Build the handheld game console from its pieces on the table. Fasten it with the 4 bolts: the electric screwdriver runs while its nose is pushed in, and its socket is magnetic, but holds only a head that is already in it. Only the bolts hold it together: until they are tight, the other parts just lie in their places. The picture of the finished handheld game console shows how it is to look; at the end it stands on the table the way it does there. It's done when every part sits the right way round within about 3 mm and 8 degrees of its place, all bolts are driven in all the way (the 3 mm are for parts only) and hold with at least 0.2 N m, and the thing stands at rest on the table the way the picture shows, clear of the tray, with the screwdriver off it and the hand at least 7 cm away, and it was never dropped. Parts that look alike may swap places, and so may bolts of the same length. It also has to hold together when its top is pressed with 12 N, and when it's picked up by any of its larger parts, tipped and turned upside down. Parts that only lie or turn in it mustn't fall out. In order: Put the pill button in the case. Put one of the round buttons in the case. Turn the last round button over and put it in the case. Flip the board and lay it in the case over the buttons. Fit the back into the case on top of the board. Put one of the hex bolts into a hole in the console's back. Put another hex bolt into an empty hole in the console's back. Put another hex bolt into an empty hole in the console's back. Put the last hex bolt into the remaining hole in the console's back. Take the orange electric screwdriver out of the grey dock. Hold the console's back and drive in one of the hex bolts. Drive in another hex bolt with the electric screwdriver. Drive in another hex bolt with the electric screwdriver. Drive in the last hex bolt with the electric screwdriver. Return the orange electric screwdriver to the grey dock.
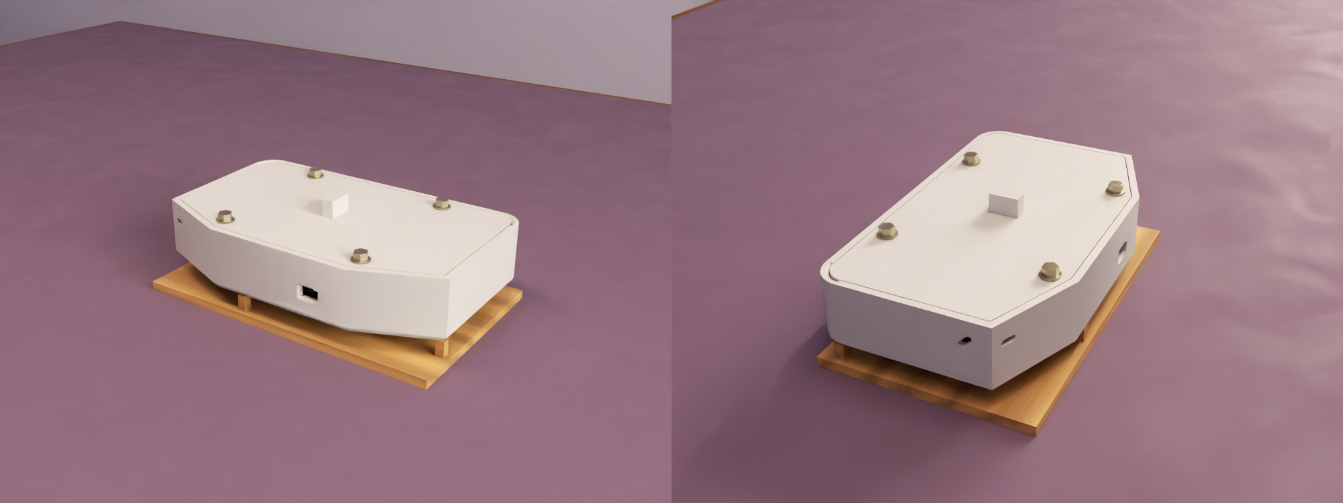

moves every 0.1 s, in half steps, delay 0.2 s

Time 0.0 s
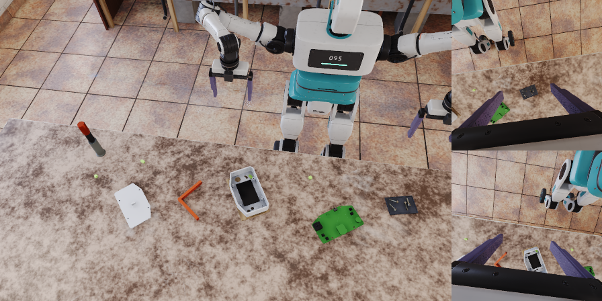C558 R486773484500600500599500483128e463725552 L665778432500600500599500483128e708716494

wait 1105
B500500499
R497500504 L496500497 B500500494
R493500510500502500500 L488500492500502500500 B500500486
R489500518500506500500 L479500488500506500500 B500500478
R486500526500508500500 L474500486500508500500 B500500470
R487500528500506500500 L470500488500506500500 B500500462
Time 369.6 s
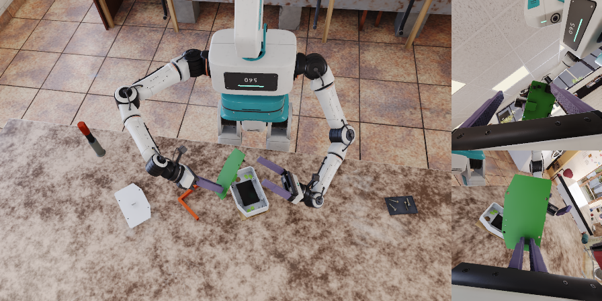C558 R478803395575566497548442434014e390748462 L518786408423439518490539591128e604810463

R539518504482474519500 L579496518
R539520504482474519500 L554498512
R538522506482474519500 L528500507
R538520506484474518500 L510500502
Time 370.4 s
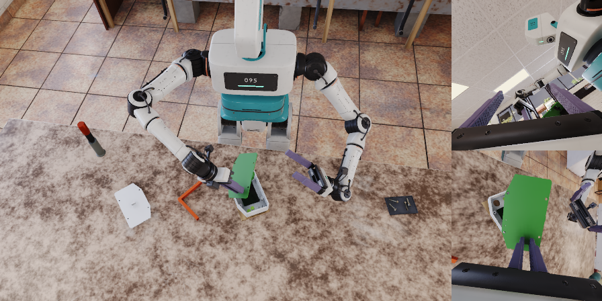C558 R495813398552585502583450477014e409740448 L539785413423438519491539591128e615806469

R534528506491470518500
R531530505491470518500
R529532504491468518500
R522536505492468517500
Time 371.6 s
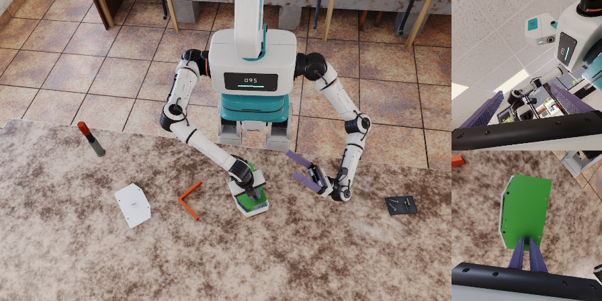C558 R508834400521597507592478532014e436746438 L539785413424438519491540591128e615806469

hold
R499500503501498502500
hold
R500498500500500500500
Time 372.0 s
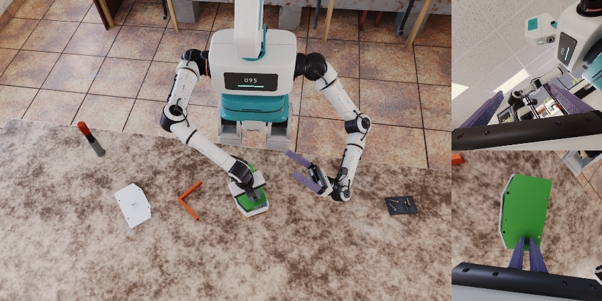C558 R508834400521597507592478532014e436746438 L539785413424438519491540591128e615806469

hold
hold
hold
hold
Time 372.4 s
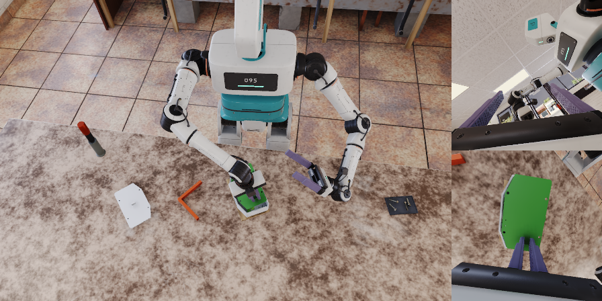C558 R508834400521598507592478533014e436746438 L539785413424438519491540591128e615806469

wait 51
R500500500
R500504500e504496500
R500508500
R501510497
R502516499
R502518499
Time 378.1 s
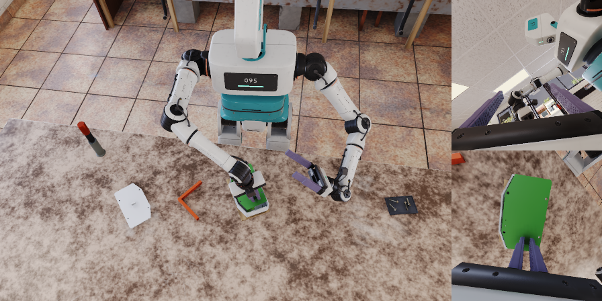C558 R508835400521598507592478533014e437746438 L539785413424438519491539591128e615806469

R500518500
R498514501
R497510499
R499506498
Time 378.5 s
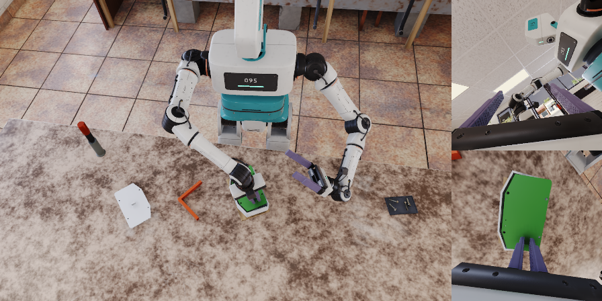C558 R508839400521598508592478533014e437749438 L539785413424438519491540591128e615806469

R499506498499500503500
R500506500498500505500
R501506502497500508500
R501508502496500511500
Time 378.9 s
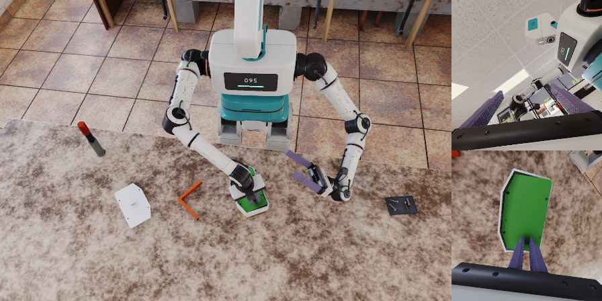C558 R507841400519598507592479533014e438749438 L539785413424438519491540591128e615806469

R500510500496500511500
R500508500496500511500
R500508500496500511500
R500508500496500511500
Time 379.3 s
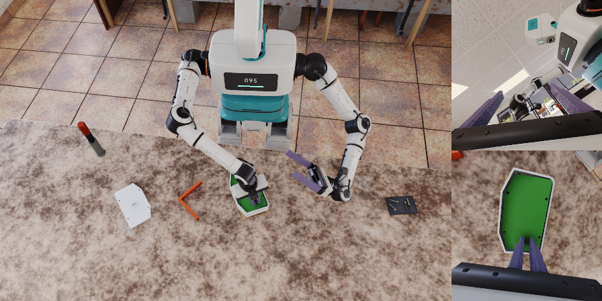C558 R508843400512599504593487533014e443748437 L539785413424438519491540591128e615806469

R500506500498500510500
R501506502499500507500
R501506502499500507500
R501504502499500507500
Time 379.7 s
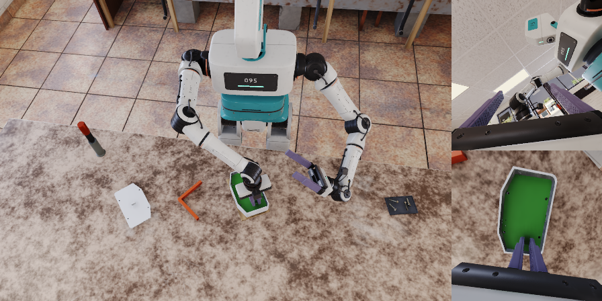C558 R508845400505600501594495534014e447748437 L539785413424438519491540591128e615806469

R500504500498500505500
hold
R503500501499500503500
hold
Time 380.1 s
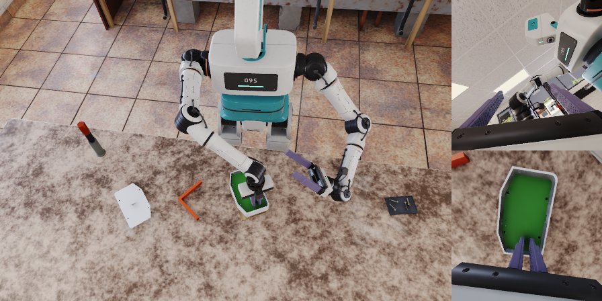C558 R508846400501600500594500534014e450748437 L539785413424438519491540591128e615806469

R500500500
hold
hold
hold
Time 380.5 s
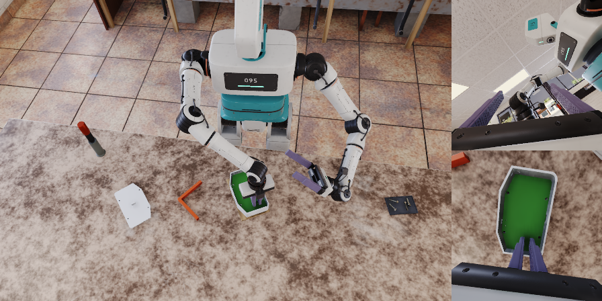C558 R508846400500600499594501534014e450748437 L539785413424438519491540591128e615806469

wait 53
R499500503
hold
hold
hold
hold
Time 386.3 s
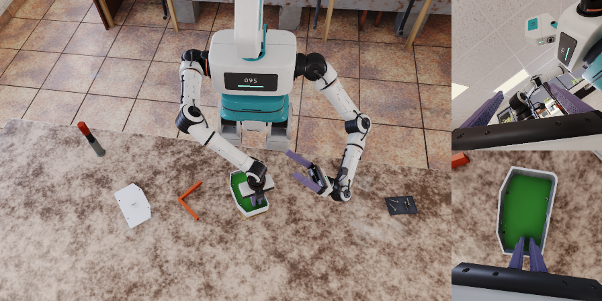C558 R508846400500600499594500534014e450747437 L539785413424438519491540591128e615806469

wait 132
R500500500500500500515
R500500500500500500511
hold
hold
hold
hold
R500498500
R502490499
R497478499
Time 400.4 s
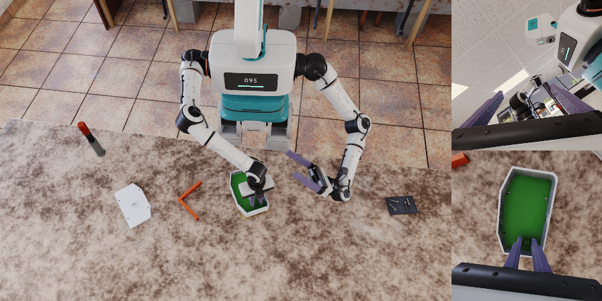C558 R508846400500600500594500534025e450747437 L539785413424438519491540591128e615806469

R487464500500504500500
R471454500500510500500
R441458501499518503500e453454509
R415466502499524503500
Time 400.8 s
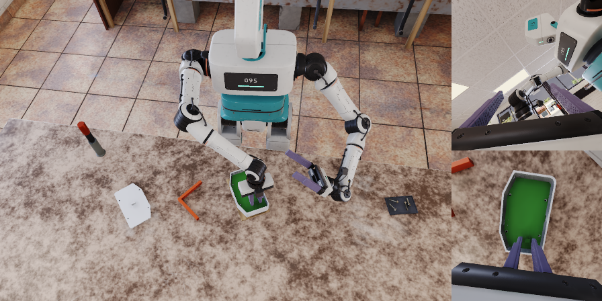C558 R506840400500600499595500532025e446742438 L539785413424438519491540591128e615806469

R400480503499528503500
R393490501497530504500
R393494501497530504500
R392496504499532503500e432478529
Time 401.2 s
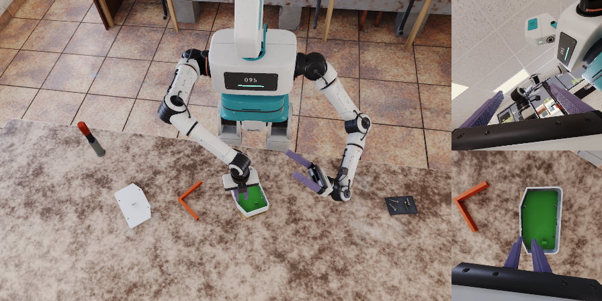C558 R487834400498600498599503513025e430734442 L539785413424438519491540591128e614806469

R392498504499530503500e428492531
R393498503497530504500e422508532
R393500503497530504500e421518534
R393502503497530504500
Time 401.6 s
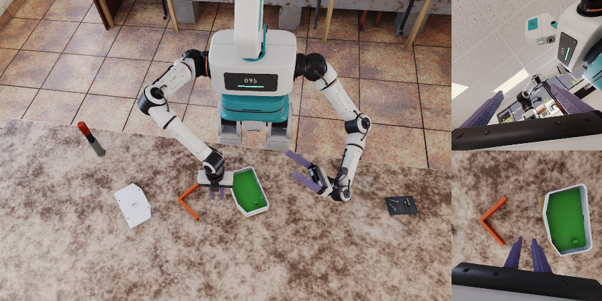C558 R463833401496600496599504489025e412732449 L539785413424438519491539591128e615806469

R393504501497530504500e435518541
R393504501497530504500e434528544
R392508504497530504500
R393508503495530503500
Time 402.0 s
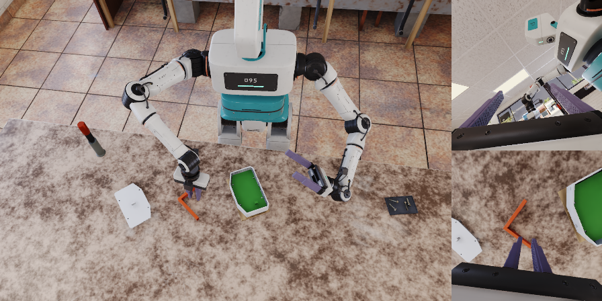C558 R439833402493600495594505466025e396737458 L539785413424438519491539591128e615806469

R393508503495530503500e451528547
R393508501495530503500
R393512503495530503500
R395512502495530503500
